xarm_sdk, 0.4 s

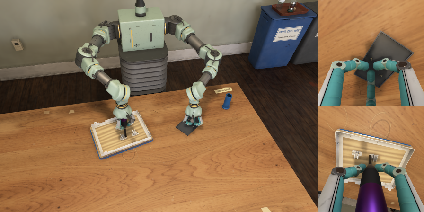R 618 -193 129, 1 -3 -100, -8 -100 3, 24, tips 0 -22 144, 17 9 144, -17 9 144. L 604 215 28, 8 7 -99, 11 -99 -6, 12, tips 0 14 133, 12 -7 132, -12 -7 133. Base. Camera 1464 -190 1165, -67 15 -73, 20 98 2
right.set_servo_cartesian([618.4, -192.6, 128.8, 178.5, -0.9, -4.8])
right.set_gripper_position(141)
right.move_thumb(0.0, -21.6, 144.4)
right.move_index(16.7, 8.5, 144.4)
right.move_middle(-17.1, 8.5, 144.4)
left.set_servo_cartesian([604.2, 215.0, 28.0, -176.8, -5.2, 6.3])
left.set_gripper_position(72)
left.move_thumb(0.0, 14.2, 132.8)
left.move_index(12.1, -7.2, 132.4)
left.move_middle(-12.0, -6.8, 132.9)
base.move(0.0, 0.0, 0.0)

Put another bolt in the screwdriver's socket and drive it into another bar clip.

right.set_servo_cartesian([617.8, -193.4, 123.1, 178.3, -0.7, -4.8])
right.set_gripper_position(54)
right.move_thumb(2.0, 3.4, 129.4)
right.move_index(-14.3, -13.5, 116.4)
right.move_middle(4.9, -4.4, 130.3)
left.set_servo_cartesian([604.4, 215.0, 27.9, -176.8, -5.2, 6.3])
left.set_gripper_position(69)
left.move_index(11.6, -6.7, 132.5)
left.move_middle(-12.4, -6.5, 132.9)
base.move(0.0, -0.1, 0.0)
